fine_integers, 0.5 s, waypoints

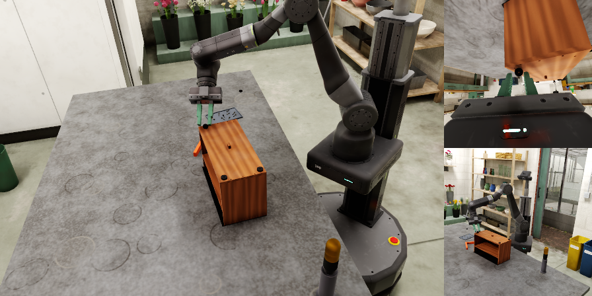R 477 -346 205, 61 46 -65, -61 79 -1, 24. Base. Camera 1167 478 867, -55 -60 -59, -69 72 -8
47742,-34636,20465,-7461,21693,3304,2449,0,0,0

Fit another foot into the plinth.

48346,-34098,20444,-9369,27125,1182,2449,-7,-4,2
